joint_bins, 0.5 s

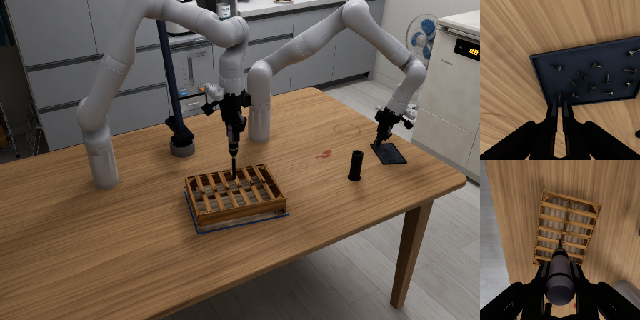R joints 74 33 53 75 -26 84 -113, 420 20 290, 0 0 -100, -100 0 0, 31. L joints -48 53 6 77 -6 66 -2, 377 708 40, -15 -23 -96, 84 -54 0, 7. Camera 1466 -515 955, -74 39 -55, 48 88 -1

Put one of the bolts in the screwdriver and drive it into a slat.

128 128 128 128 128 128 128 64 128 131 128 130 128 123 129 25
